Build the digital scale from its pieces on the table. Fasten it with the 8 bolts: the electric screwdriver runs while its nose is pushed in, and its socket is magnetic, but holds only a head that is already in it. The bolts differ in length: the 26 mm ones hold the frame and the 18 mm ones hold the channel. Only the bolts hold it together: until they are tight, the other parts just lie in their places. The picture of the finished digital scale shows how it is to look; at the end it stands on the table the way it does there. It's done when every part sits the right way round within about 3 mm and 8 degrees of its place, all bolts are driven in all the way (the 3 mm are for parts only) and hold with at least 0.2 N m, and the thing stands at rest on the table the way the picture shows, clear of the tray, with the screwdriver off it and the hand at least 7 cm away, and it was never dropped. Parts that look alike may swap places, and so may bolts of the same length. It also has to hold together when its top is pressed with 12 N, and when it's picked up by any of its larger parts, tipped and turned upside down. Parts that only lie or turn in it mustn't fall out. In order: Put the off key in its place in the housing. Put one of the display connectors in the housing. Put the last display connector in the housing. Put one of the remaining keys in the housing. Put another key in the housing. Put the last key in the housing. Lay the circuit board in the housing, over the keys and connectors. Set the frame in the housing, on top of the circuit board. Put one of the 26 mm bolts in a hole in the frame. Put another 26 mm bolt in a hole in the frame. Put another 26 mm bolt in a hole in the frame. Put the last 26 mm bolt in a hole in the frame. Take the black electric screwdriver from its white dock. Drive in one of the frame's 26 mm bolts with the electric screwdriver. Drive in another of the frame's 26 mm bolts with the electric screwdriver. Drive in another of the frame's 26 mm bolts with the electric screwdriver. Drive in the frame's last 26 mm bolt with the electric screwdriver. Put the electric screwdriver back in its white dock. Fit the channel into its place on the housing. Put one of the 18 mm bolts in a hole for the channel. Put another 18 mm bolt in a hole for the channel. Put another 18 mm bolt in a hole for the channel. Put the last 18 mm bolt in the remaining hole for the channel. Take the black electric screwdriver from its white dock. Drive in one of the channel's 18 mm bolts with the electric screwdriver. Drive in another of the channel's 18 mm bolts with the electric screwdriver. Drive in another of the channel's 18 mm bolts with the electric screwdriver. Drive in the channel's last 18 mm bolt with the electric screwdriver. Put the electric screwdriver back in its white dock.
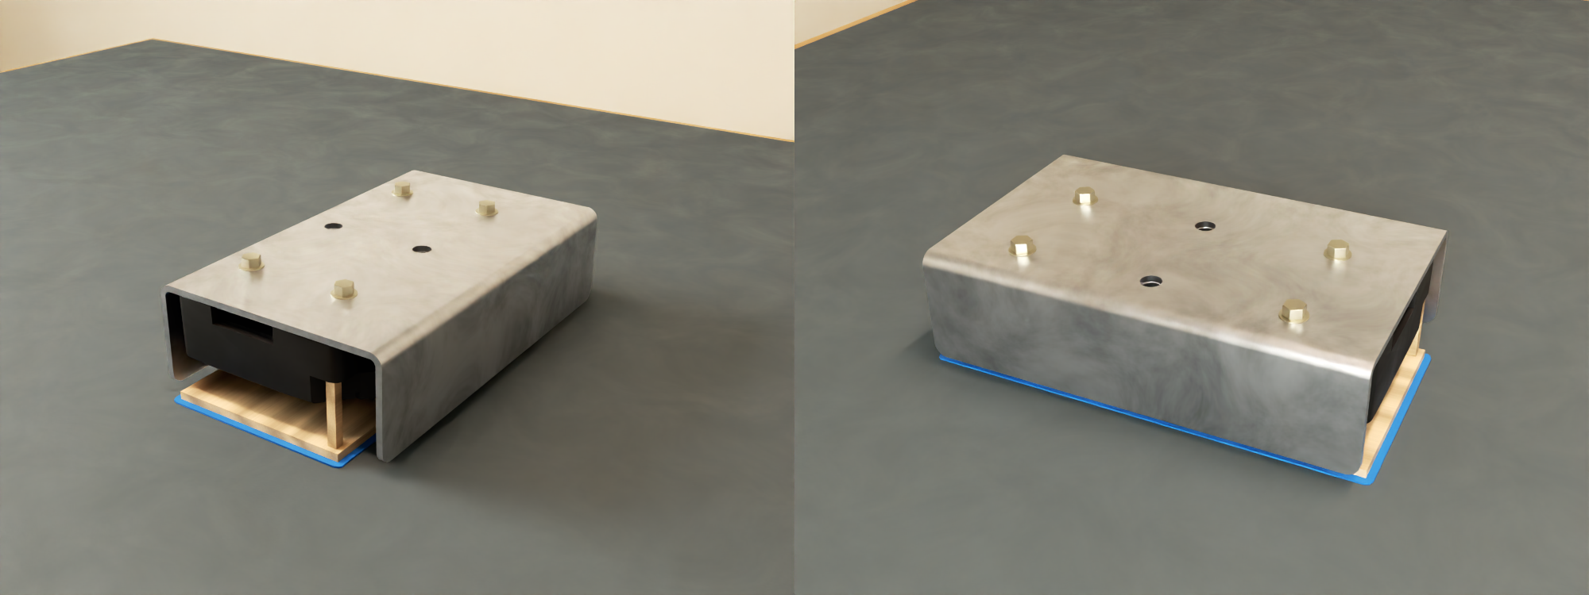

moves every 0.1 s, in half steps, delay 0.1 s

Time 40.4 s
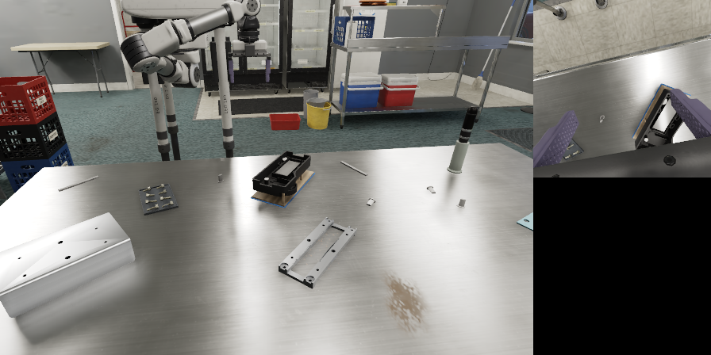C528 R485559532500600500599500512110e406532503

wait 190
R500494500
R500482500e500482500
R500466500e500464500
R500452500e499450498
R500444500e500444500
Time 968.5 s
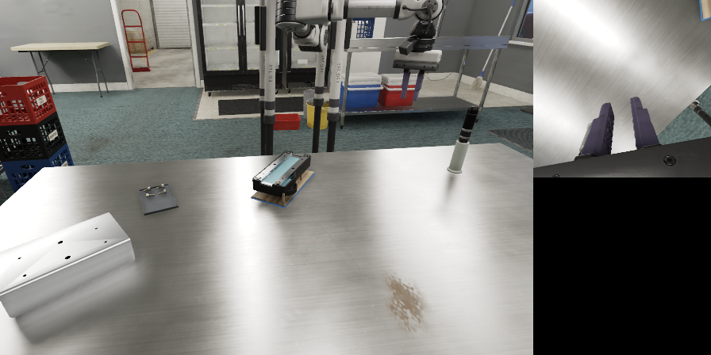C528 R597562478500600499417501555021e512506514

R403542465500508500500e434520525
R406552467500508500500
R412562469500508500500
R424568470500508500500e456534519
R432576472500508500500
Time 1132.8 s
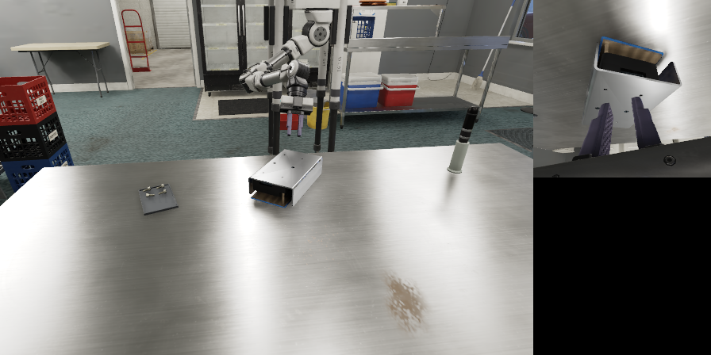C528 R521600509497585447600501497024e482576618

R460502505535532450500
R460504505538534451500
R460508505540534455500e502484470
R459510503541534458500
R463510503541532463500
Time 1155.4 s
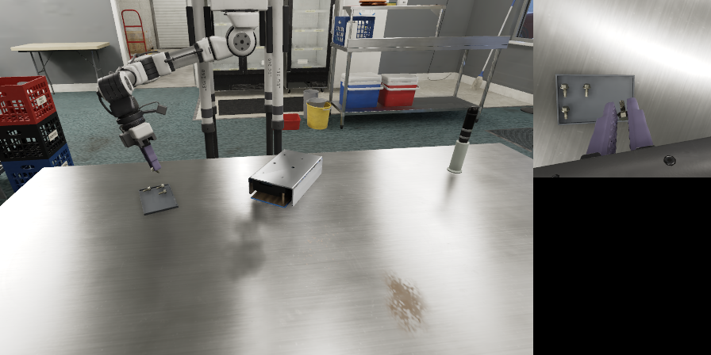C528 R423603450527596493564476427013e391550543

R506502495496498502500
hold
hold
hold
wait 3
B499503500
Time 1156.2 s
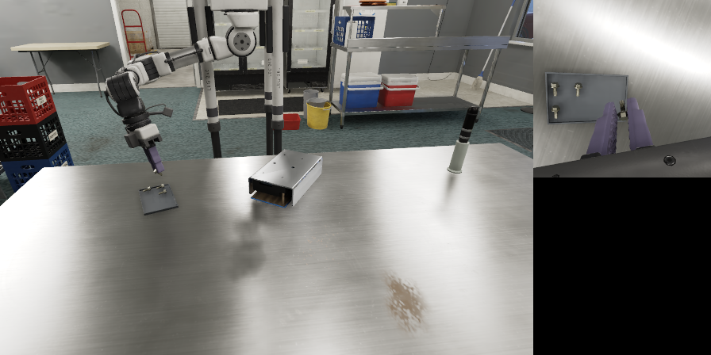C528 R424603449526596491564476428013e391551543

B498508500
B495514500
R503500501 B493520500
B492526500
B491531500
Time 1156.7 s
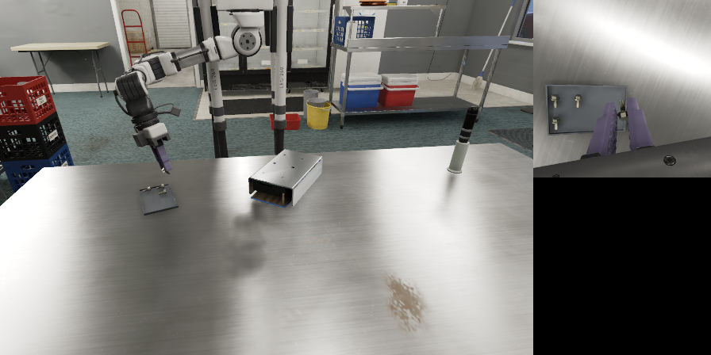C528 R432603453526596491564476428013e399551546

B489535500
B487538500
B486541500
B486542500
B486543500
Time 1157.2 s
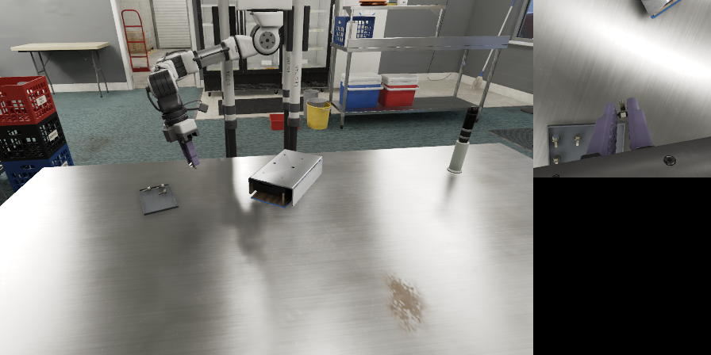C528 R451603462526596491564476428013e418551555

B486543500
B487543500
B487541500
B488538501
B489535501
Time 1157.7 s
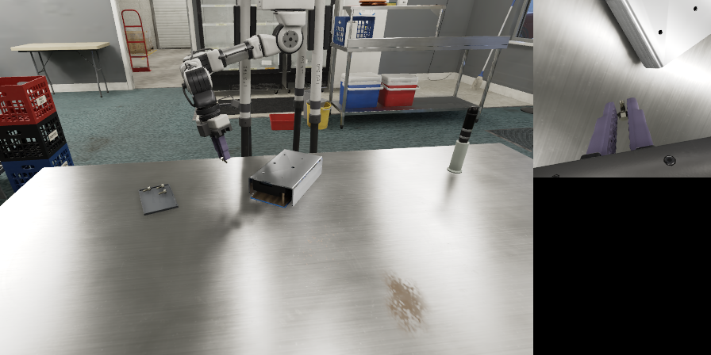C528 R472603471526596491565476428013e439551565

B490531500
B492525500
B493519500
B495514500
B497508500
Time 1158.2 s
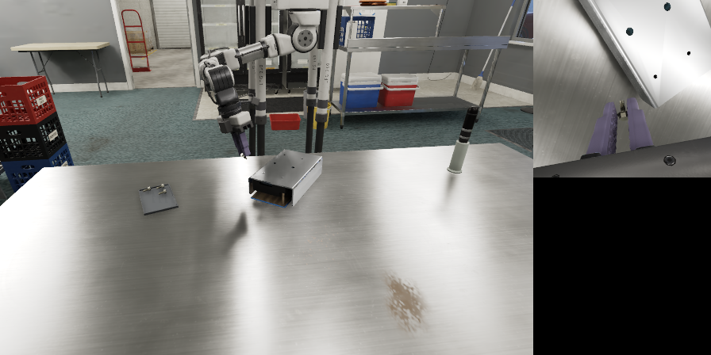C528 R484603476526596491565476428013e451551570

hold
hold
hold
hold
hold
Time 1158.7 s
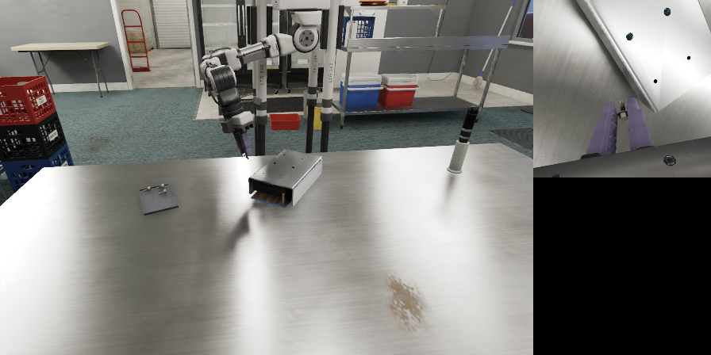C528 R484603477526596491565476428013e451551570

hold
hold
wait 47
R504496498497498504500
R513490491488492515500
R525488483478486527500
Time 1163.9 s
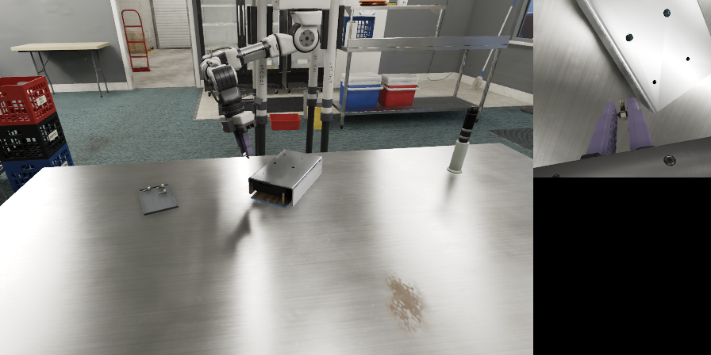C528 R485603476522597489567476430013e451550570

R533494476471480535500
R535498475469478541500
R536500474469478545500e502478481
R535506475471478544500
R530516480476480542500
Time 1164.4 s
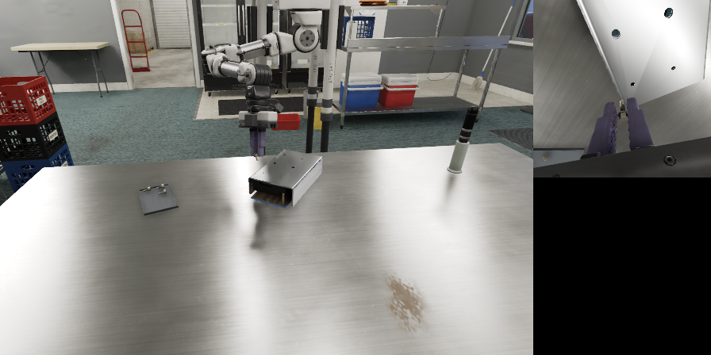C528 R494602470491593465586489450013e451546567

R521526484482486534500
R513526491489492522500
R505524497496496509500e504504491
R502516499499498503500
R500512500
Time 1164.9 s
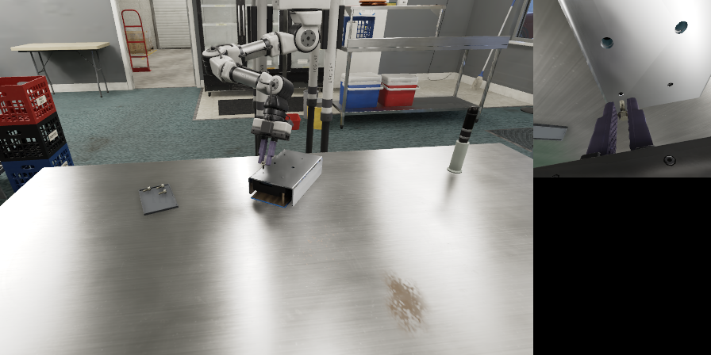C528 R497608467479587456590500457013e453547563

hold
hold
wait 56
R499502498
R499506498499500498500
R499508498496500497500
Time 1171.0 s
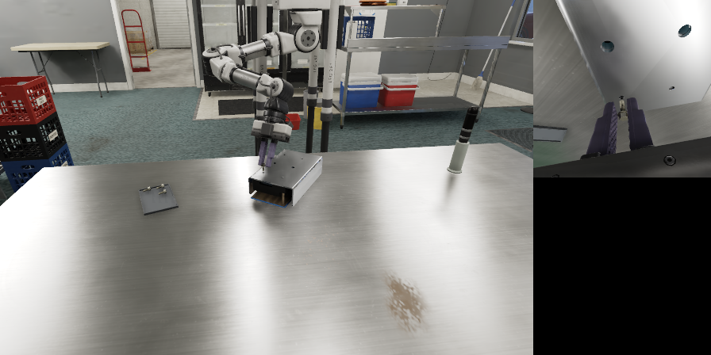C528 R497609467479587456590500457013e453547563

R499506498
hold
hold
R501502502
hold
R500502500
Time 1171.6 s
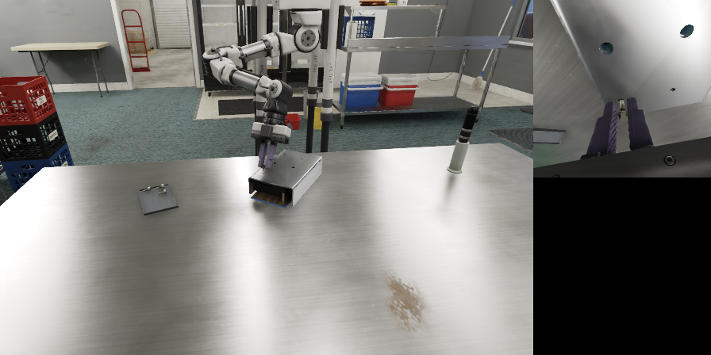C528 R497610467480587454590498457013e453549564

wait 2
R501500502
hold
R499500503
R498500501
hold
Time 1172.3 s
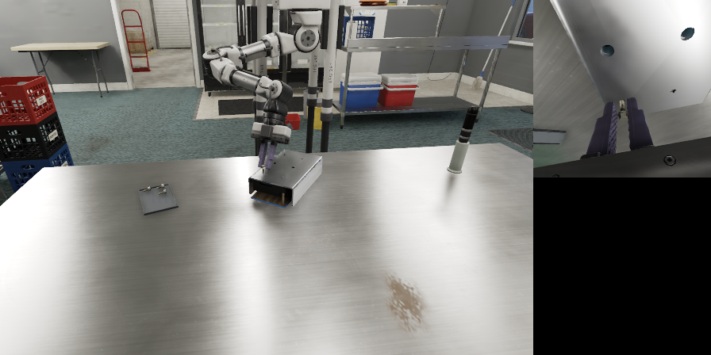C528 R497611467480587454590498457013e453549564

hold
R499500498
hold
R502500499
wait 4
R500502500
hold
R500504500
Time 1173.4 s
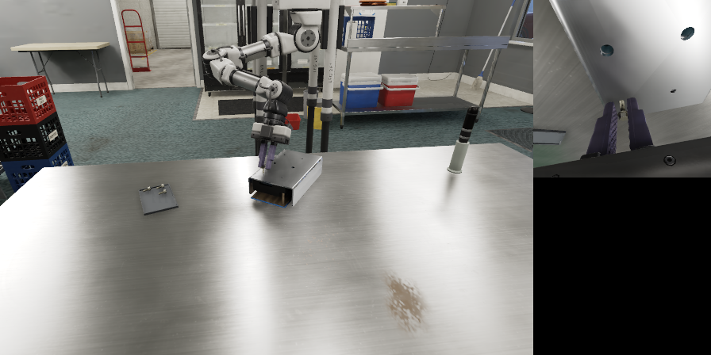C528 R497611467480587454590498457013e453549564

R500506500
hold
R500502500
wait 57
R500500500500500500515
R500500500500500500508
hold
hold
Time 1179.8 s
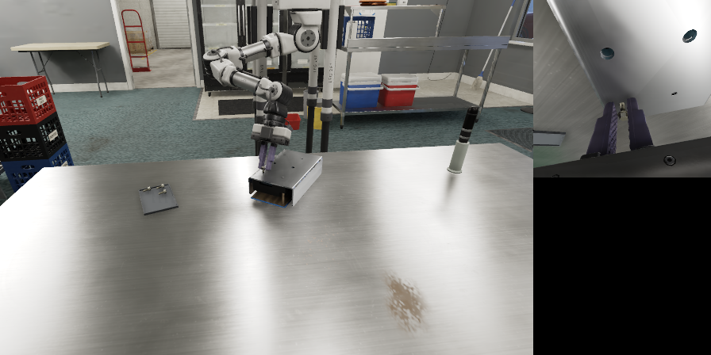C528 R497612467480587454590498457013e453549564

hold
hold
hold
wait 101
R500498500
R494482501503496505500
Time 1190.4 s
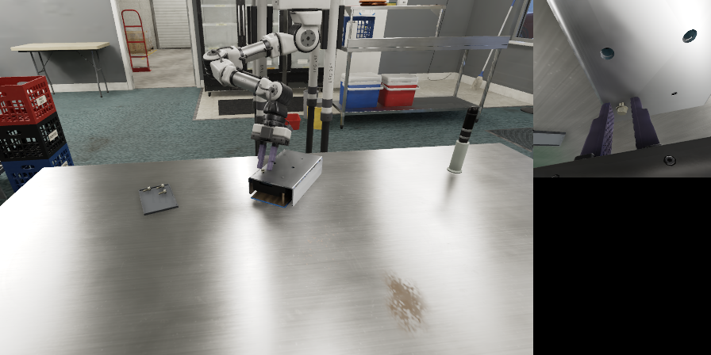C528 R497612467480587454590498457021e453549564

R485462501506490511500
R460456501510474524500e487434498
R436460497518458538505
R418472498522448547500
R412480496526446550500e497416499
